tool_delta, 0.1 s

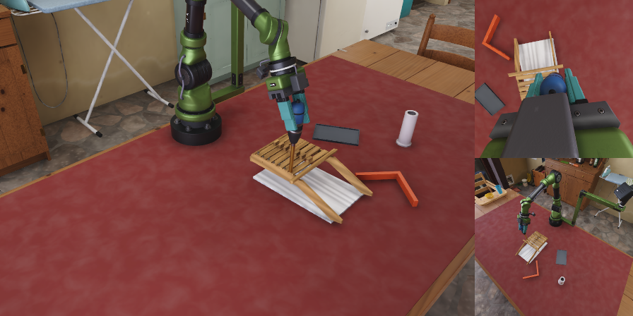R 149 533 903, 29 91 -31, -69 -2 -72, 40. Camera 771, 0 58 82, 100 -1 0

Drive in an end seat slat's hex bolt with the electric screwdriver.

R498500504500500500460
